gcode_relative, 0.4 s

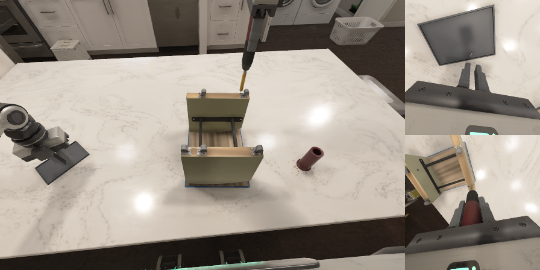R 548 -157 1106, 0 0 -100, 99 -14 0, 30. L 417 424 808, -1 -5 -100, 40 -92 4, 12. Base. Head -4 53. Camera 114 -5 1307, 60 -4 -80, -7 -100 0

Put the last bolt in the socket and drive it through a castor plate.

T1 G91 G1 X0.0 Y0.0 Z0.0 A0.0 B0.0 C0.0 S19.9
T2 G91 G1 X1.6 Y8.5 Z-15.9 A2.2 B-0.9 C-7.1 S11.6
